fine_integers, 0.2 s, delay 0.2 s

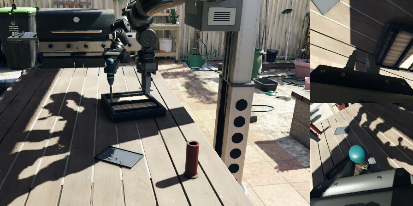R 520 50 205, 23 74 -63, 95 -30 0, 36. L 368 281 181, 0 0 -100, 25 -97 0, 28. Base. Camera 453 1439 543, -10 -93 -34, -99 10 2
51973,4961,20490,-19796,-14479,-9376,3609,36775,28067,18119,31164,3968,-65,2843,0,0,0

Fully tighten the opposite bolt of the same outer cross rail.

51787,4950,21468,-19727,-14511,-9418,39,36770,28078,18120,31167,3962,-60,2843,1,4,0
